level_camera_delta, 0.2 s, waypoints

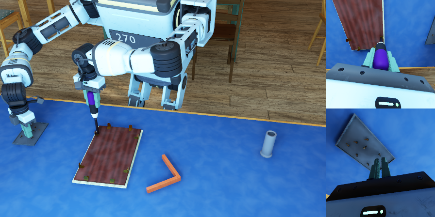R -565 842 987, 0 100 -1, 80 -1 -60, 7. L -278 698 1005, 0 100 1, -91 0 42, 32. Base. Camera 878, 0 59 81, 100 0 0

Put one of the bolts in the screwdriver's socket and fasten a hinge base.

R500500500500500500501 L501499500500500500468 B500500500
